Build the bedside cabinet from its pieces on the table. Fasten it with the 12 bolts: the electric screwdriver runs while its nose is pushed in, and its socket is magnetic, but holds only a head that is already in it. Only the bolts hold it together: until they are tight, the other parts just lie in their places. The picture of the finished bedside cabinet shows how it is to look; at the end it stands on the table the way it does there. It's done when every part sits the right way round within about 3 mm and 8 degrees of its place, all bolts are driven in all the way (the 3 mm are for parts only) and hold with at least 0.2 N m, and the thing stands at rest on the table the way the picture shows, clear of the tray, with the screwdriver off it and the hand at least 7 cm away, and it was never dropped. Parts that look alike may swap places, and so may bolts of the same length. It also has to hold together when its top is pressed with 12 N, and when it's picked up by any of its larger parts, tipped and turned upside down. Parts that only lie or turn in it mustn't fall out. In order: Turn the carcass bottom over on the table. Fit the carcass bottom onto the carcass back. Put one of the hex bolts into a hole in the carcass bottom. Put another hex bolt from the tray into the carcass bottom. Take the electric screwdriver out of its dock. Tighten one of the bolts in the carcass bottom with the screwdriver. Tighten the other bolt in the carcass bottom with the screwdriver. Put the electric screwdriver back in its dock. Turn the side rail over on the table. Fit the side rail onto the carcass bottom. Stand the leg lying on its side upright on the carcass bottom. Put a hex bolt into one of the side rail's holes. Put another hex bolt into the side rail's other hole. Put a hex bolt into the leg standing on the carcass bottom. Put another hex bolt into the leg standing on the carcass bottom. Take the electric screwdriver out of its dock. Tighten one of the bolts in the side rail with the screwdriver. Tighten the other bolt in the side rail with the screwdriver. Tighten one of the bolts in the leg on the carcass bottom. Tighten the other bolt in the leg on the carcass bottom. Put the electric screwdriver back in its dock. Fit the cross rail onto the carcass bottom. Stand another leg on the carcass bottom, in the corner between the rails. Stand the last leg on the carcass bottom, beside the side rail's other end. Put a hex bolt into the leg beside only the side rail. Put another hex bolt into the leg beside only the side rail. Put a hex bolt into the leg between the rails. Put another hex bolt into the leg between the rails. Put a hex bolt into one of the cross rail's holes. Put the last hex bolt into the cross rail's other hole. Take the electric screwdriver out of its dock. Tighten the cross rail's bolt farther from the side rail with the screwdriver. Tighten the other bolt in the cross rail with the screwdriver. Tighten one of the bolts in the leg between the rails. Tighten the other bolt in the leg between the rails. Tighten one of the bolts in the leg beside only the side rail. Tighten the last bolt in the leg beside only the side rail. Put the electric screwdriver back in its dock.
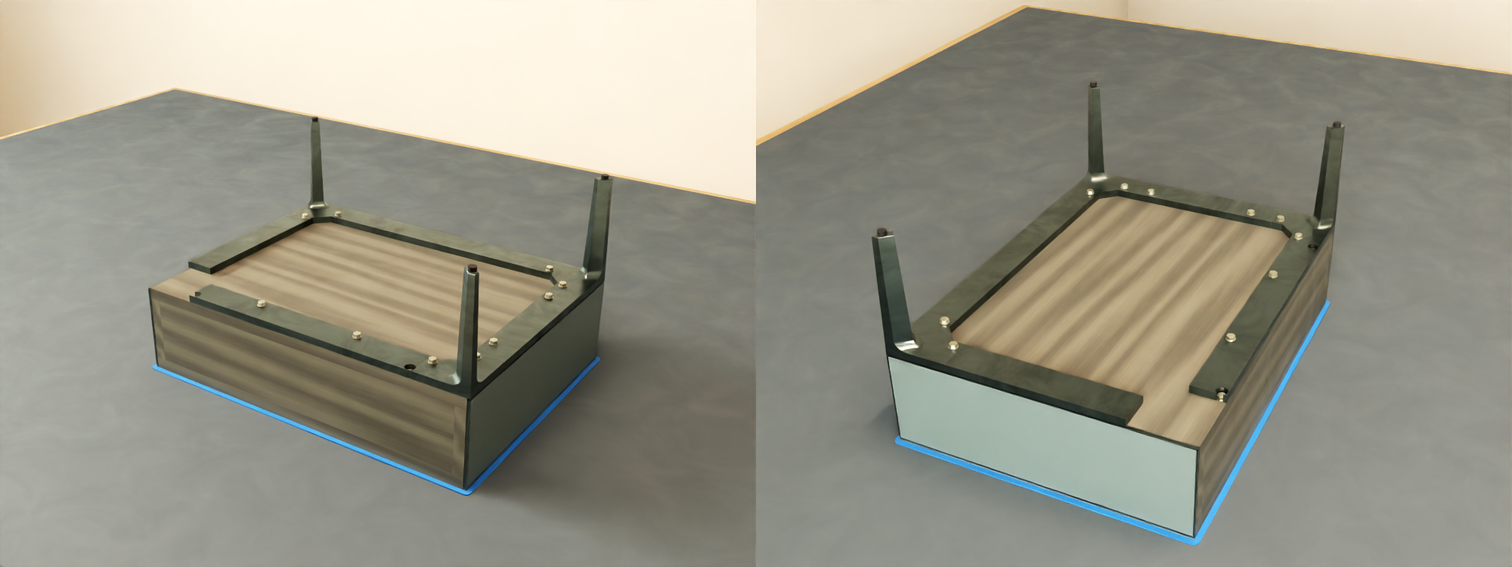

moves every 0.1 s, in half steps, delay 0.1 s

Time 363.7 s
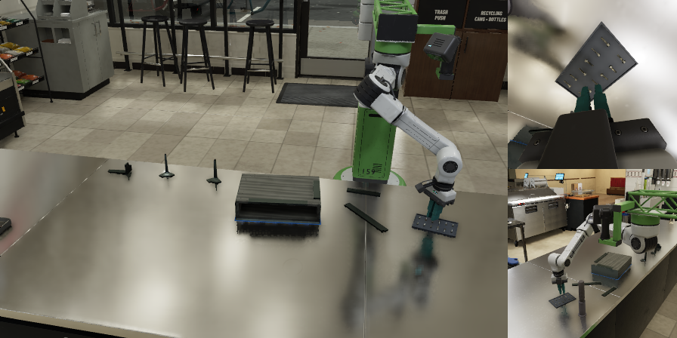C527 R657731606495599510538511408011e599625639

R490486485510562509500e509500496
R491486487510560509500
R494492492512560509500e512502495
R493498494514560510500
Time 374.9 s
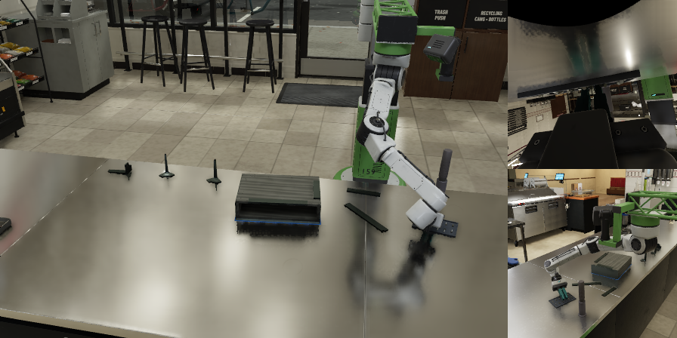C527 R662738614549553569419500558011e604662641

hold
hold
hold
hold
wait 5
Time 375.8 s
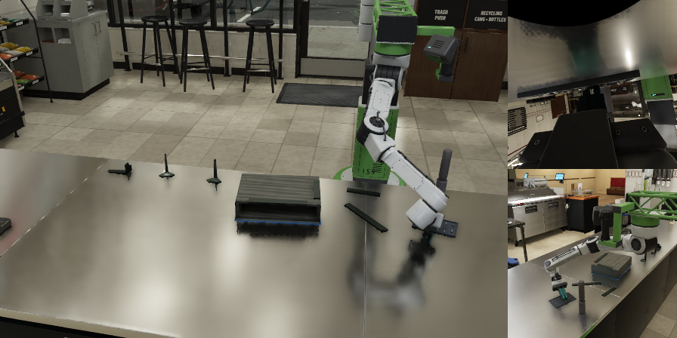C527 R662738614549553569419500558006e604662641

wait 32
R499496502
R498480501
R486464505496500501500
R459458514490500506500
R433458525485500508500e417434530
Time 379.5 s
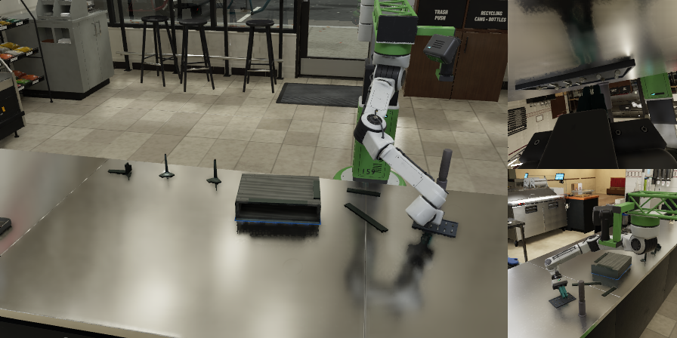C527 R661734615549554568419501558006e600659642

R419454532483498510500
R413450537482498512500
R413450539480498513500e417416556
R411448538480498513500
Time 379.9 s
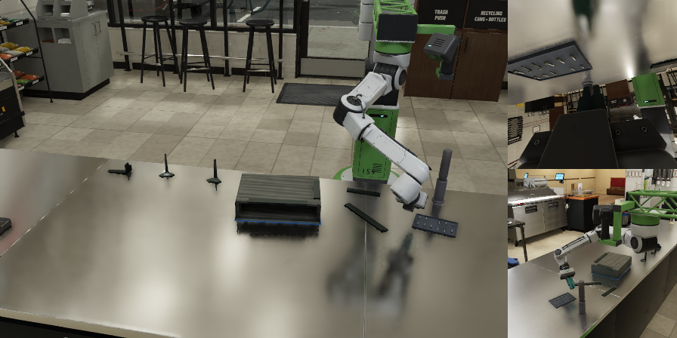C527 R644725621544566561418502558006e581644650

R407452537480498511500
R405460537482500512500e441428573
R408464535480500511500
R409468538480498511500e456434577
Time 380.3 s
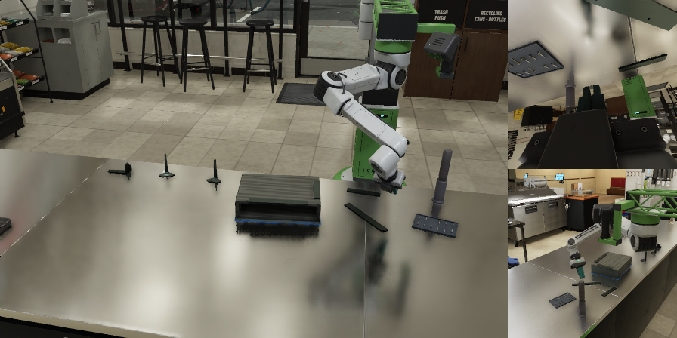C527 R624715629537578550418503557006e566626665

R405474539480498513500
R400486541480498513500
R399494543478498513500e469456591
R401500544477498515500
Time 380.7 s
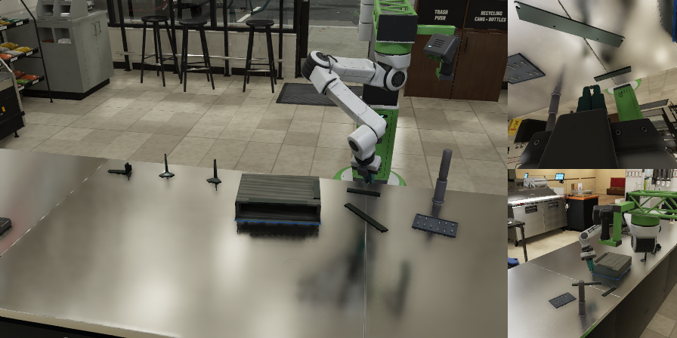C527 R603710638529588537417504555006e556614684

R401504544477500515500e467494607
R400504541478500513500
R399502537478498513500
R398500533477498515500
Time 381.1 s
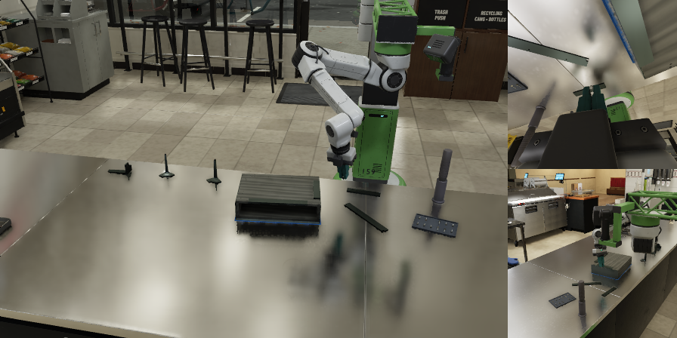C527 R581710647520596521416505554006e550610706

R397502536478500513500e488518607
R396502540478500513500
R396502540475498514500
R396502538475498514500
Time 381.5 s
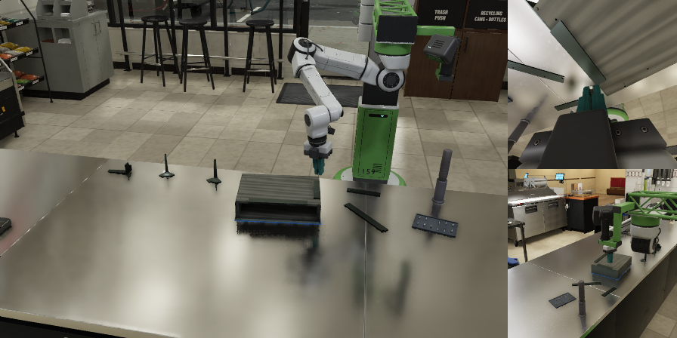C527 R559710655510599505415506552006e548612728

R396504538478500513500e511510584
R396504538478500513500
R398504541475498514500e515520574
R402506542475498514500
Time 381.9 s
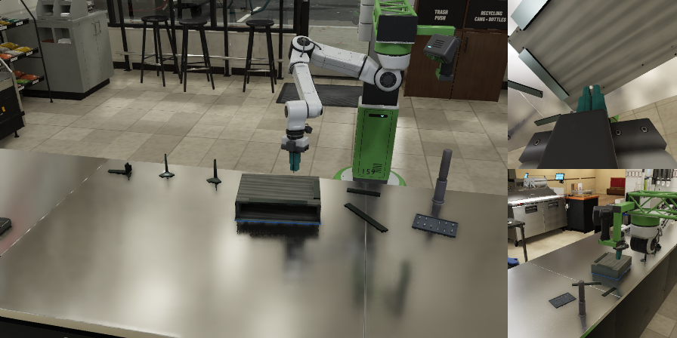C527 R536711663501599488414507550006e550615747

R404502540478500513500
R405502539478500513500e516530554
R407504539478500513500
R419512538480500511500
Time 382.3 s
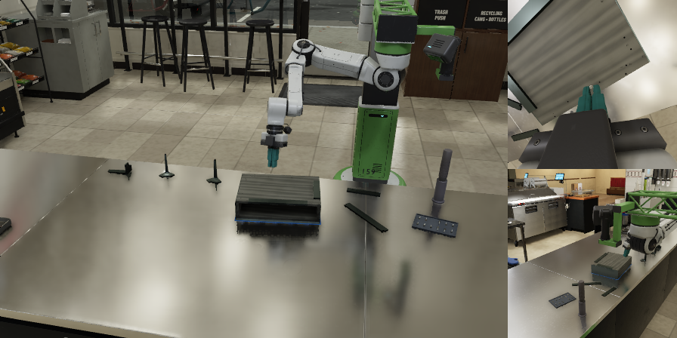C527 R515712672492595471413507548006e553621761

R448522525488500507500
R472528511495500505500e501524504
R488524505
R498516501
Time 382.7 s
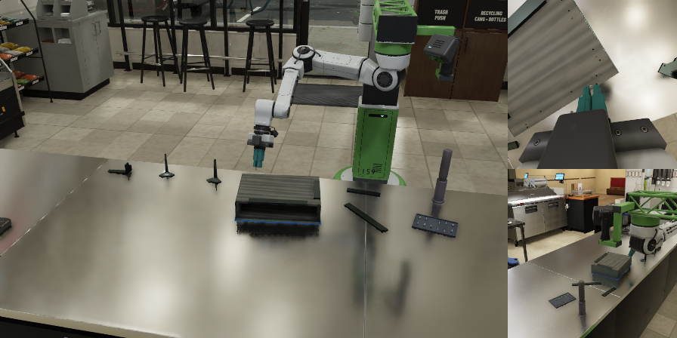C527 R502716678486591461412507547006e555629766

hold
hold
R502500501
hold
hold
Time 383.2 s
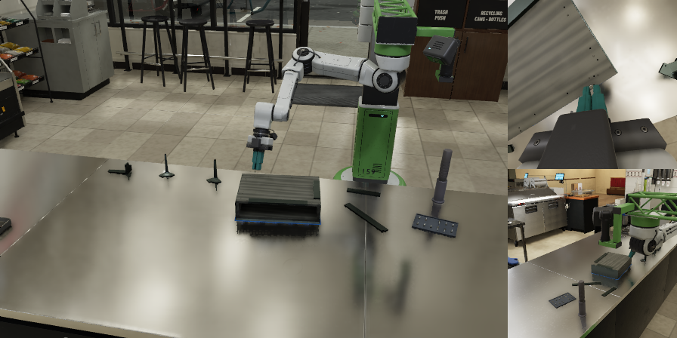C527 R502719678486591461412506547006e555630766

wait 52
R498502499
R498506499
hold
hold
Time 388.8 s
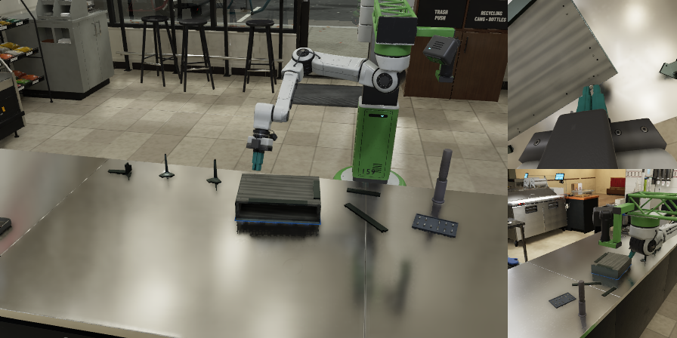C527 R502719678486591461412507547006e555631765

R500500500
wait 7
R500500500
R498502499
R498504499
hold
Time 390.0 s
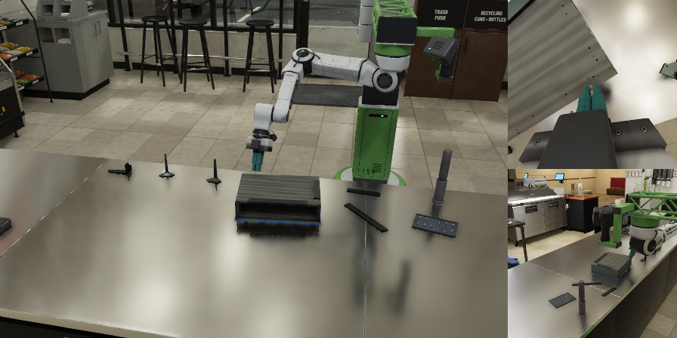C527 R501720678486591461412507547006e554631765

R500502500
R500504500
hold
hold
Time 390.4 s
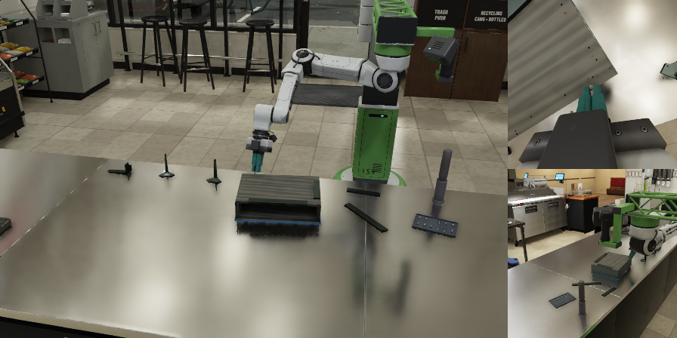C527 R501721678486591461412507547006e554632765

R500500500
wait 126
R500502500
R498502499500500500514
R498500499500500500505
hold
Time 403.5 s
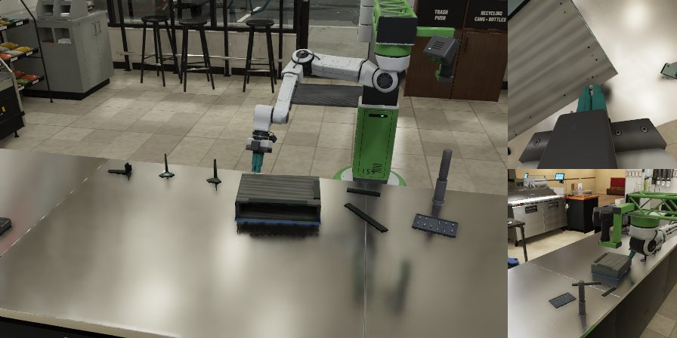C527 R501721678486591461412507547006e554632765

hold
hold
hold
R502490501
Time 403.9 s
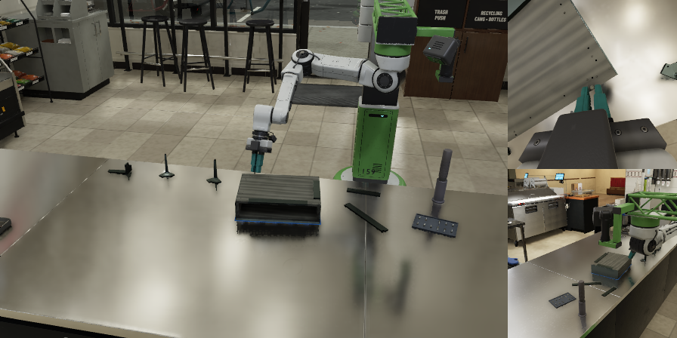C527 R501721678486591461412507547011e554632765

R504474499
R511466489500494500500
R525470469501482502500
R546480446505470505500e489478470
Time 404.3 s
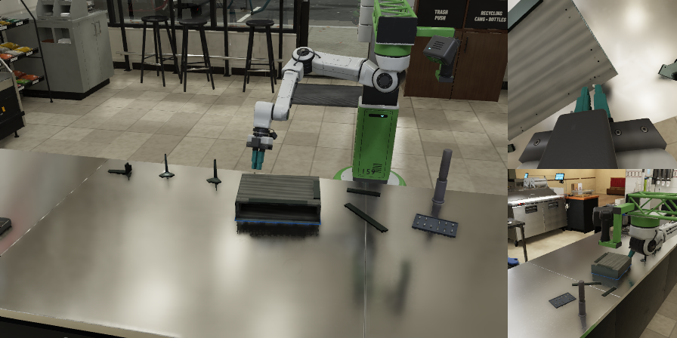C527 R502717677487591461411506546011e555629765

R563488426507462506500
R568494417507458506500
R566496416507456506500e477492438
R566496418507456506500
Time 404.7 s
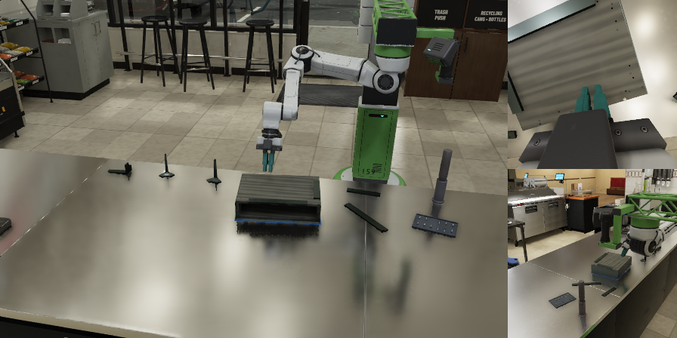C527 R514714662493592462402501521011e551626757

R567494421507456506500
R569492421507456506500e484490429
R569490421506458508500
R566492425506458508500
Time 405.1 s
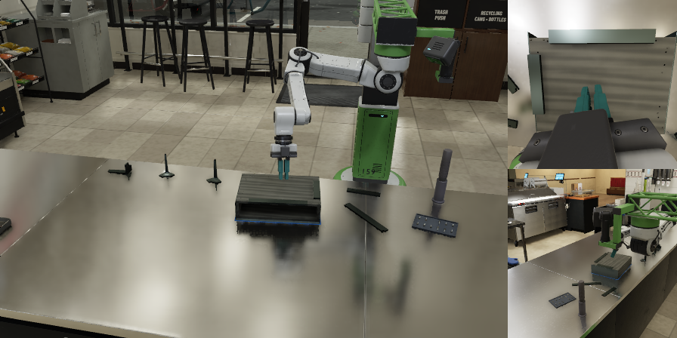C527 R529713645501594466401496488011e547625742

R565494426507456506500
R570498432507454506500e497496420
R579502438506454508500
R585504444504454507500
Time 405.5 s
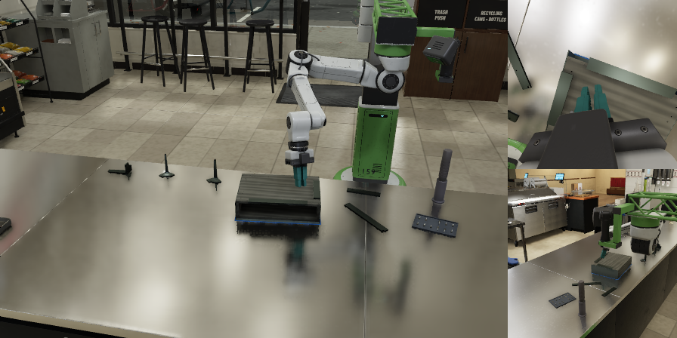C527 R544712629506596472411492455011e546624725

R589500447504454507500e505498429
R590498452504454507500
R593496455504454507500e514494425
R596498458505452505500
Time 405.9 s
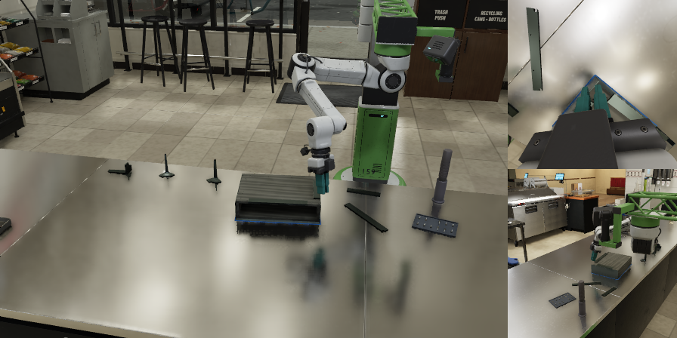C527 R563712617509597478432490427011e547623709

R599496462502452507500e520496427
R599498471502452507500
R603500478502452507500e525496432
R605500481502450507500
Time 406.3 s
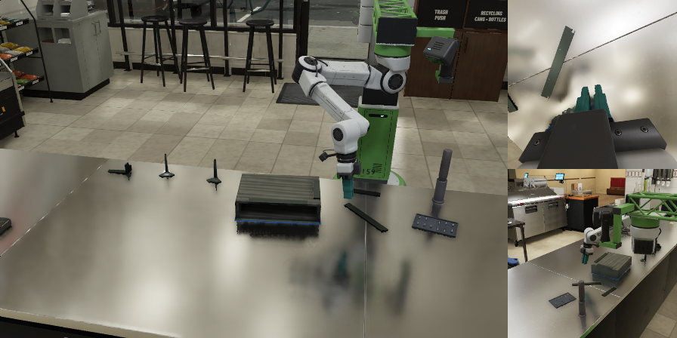C527 R584711609511598484463489408011e551623694

R604498482502450507500e532496428
R604498484502450507500
R606500491502450507500
R604504497502450507500e543502433
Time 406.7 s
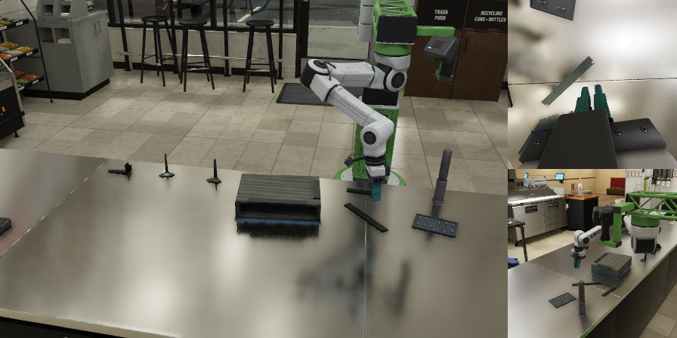C527 R607711605510599490501490401011e558622678

R600508504502448507500
R596516511502448507500e545506442
R594526519501450504500
R595532524501450504500
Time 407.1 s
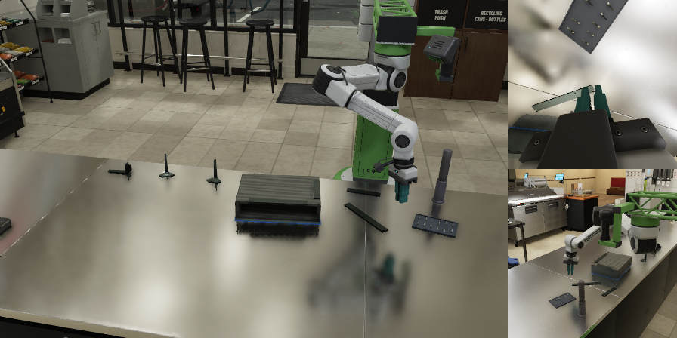C527 R629714606507600495539493408011e567623664

R595540524500450506500e558522439
R596544522500450506500
R592542519500450506500
R585542517502454507500
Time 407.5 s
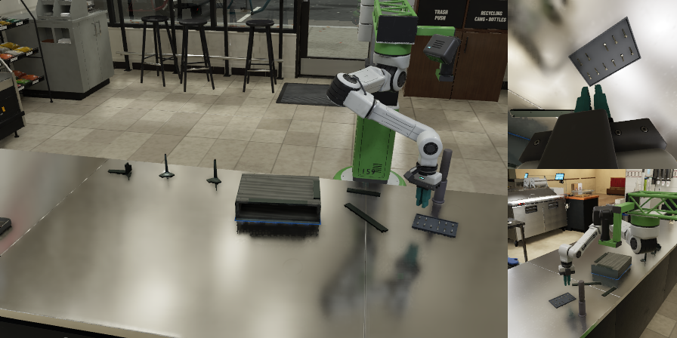C527 R650722611504600498571496430011e580629651

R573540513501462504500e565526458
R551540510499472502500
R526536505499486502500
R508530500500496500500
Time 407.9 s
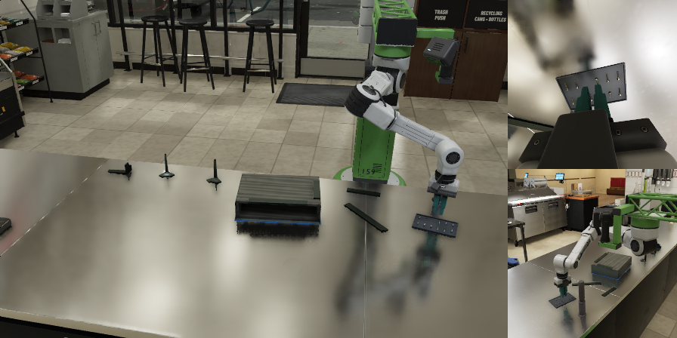C527 R666732614501600500588499453011e593635642

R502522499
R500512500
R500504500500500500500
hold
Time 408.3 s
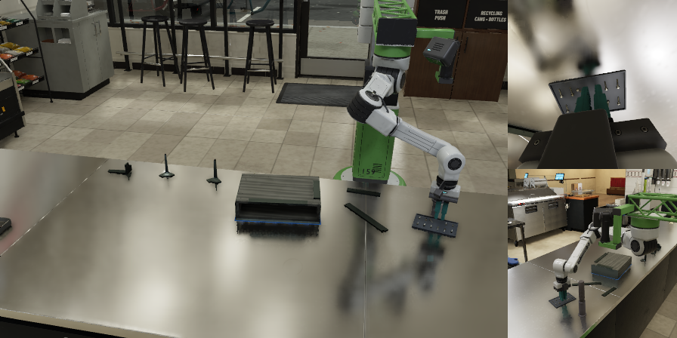C527 R667737614501600500589499455011e595639641

hold
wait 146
R495496495498500501500
R482490481493500504500
R467480462488500507500
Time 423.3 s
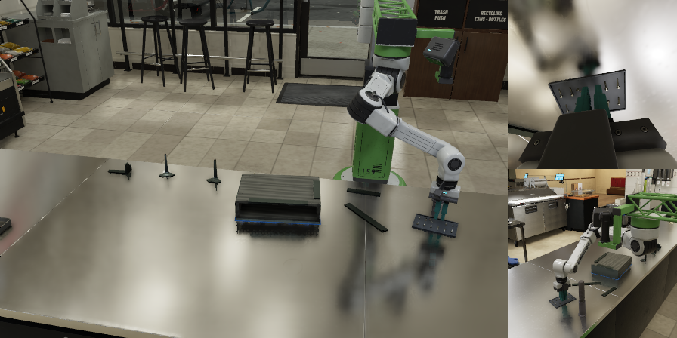C527 R667736613500600499589500455011e595639641

R452472441481500509500
R440464430477500510500e482464512
R433456424474500514500
R432452424474500514500
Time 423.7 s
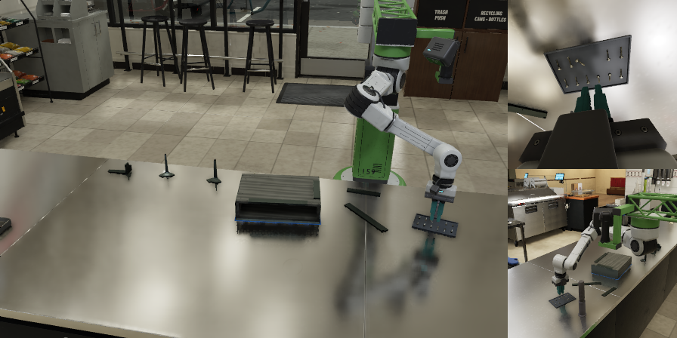C527 R657731602494599486589499455011e592633643

R433454424474500514500
R434452422473502516500
R436450421471502515500e491474510
R436450421472500513500
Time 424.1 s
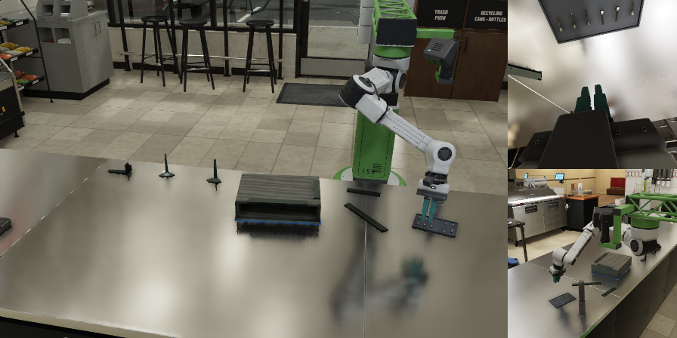C527 R642721585483593467589500455011e588627646

R436450423474500514500
R436452423473500516500
R436456423471500515500e495494505
R437458419472500513500
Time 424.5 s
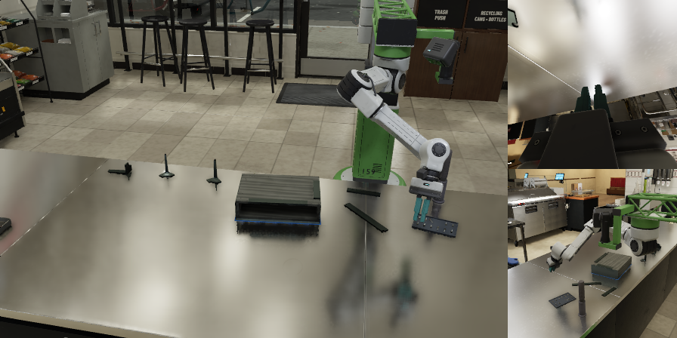C527 R628710567474582449589500454011e586623648

R437456417472500513500
R437456417474500514500
R440456422474500514500
R450458433476500512500e505510495
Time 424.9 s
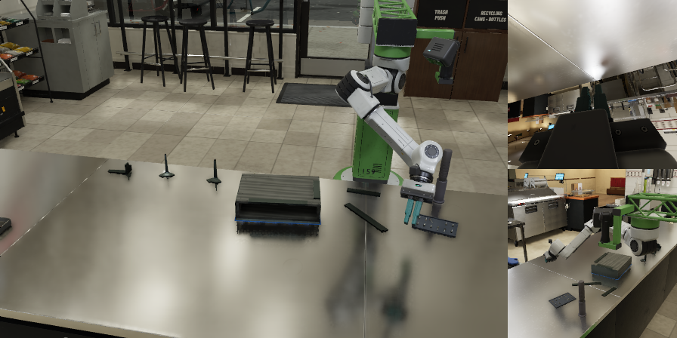C527 R614700549466567434589500454011e585625648

R462466448481500509500
R475474462488500507500
R483486477493500504500
R493492488496500501500
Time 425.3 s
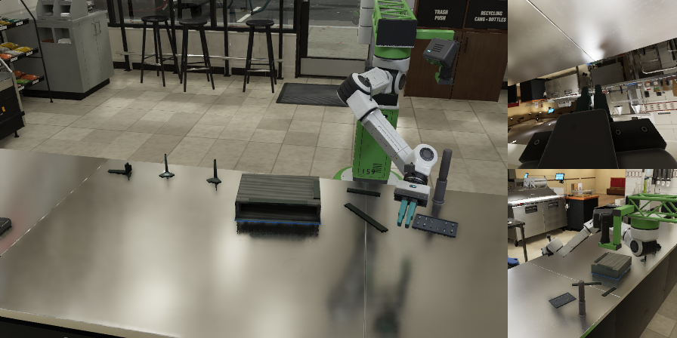C527 R605693537461555426589500454011e586627647

hold
hold
hold
hold
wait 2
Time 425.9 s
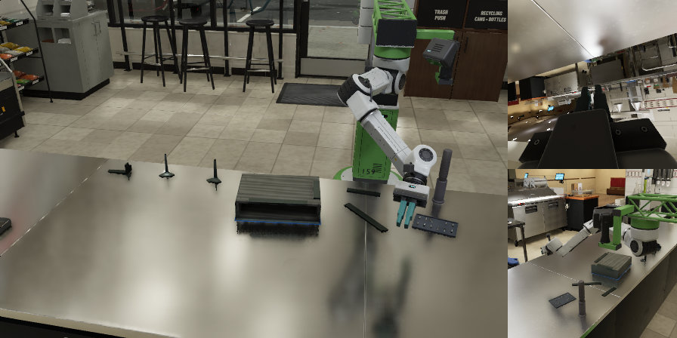C527 R604692536461553425589500454011e587627647

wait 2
B496497503
B492492508
B488487511
B483483515
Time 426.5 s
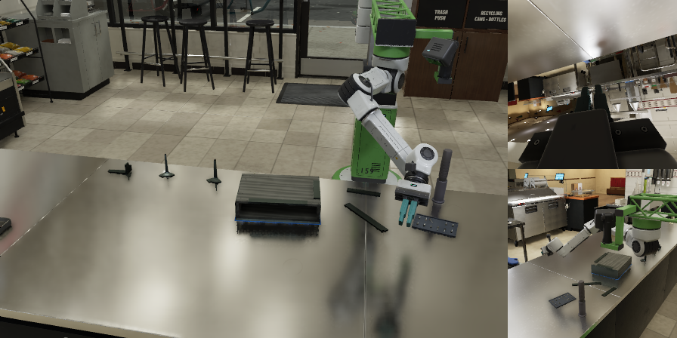C527 R607692538462553424590500455011e587627648

B478478520
B475474523
B472471526
B468467529
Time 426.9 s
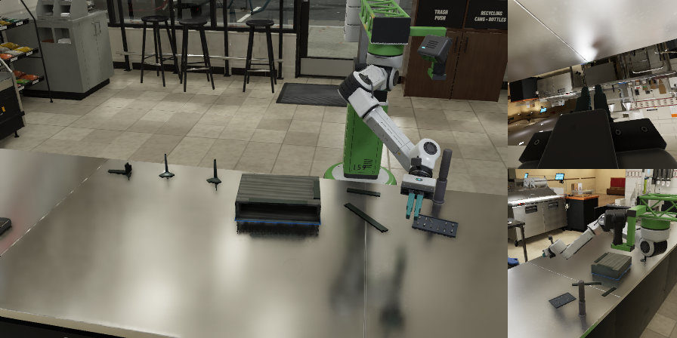C527 R616692547467553422592500461011e589627655

R499498502 B465464531
B464462534
B462460536
B460458536
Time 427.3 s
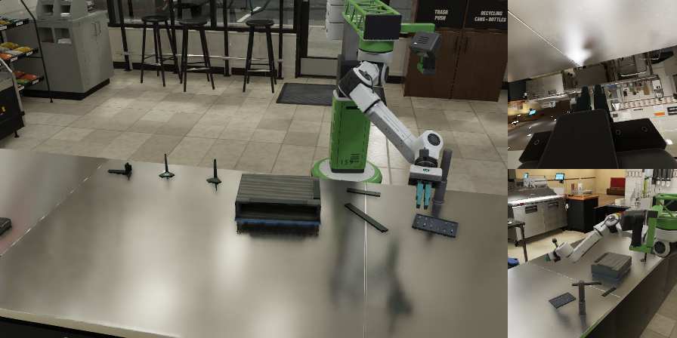C527 R629692563475553419596500471011e591627668

B460458537
B460458537
B460458536
B461459536
